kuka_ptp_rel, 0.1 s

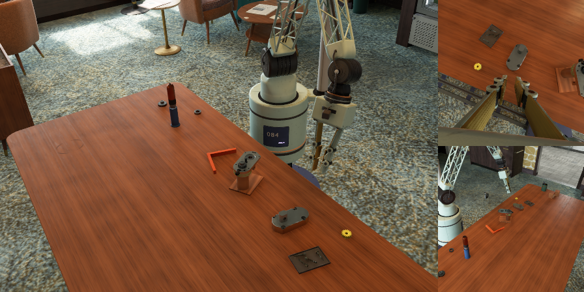R joints -24 24 121 -36 29 87, 681 192 189, 28 -18 -94, -53 -85 1, 23. Torso joints 21. Base. Camera 1969 132 1161, -80 -18 -57, -18 98 -6

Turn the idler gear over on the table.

SET_base({forward 19.0, left 17.0, turn_left 1.57})
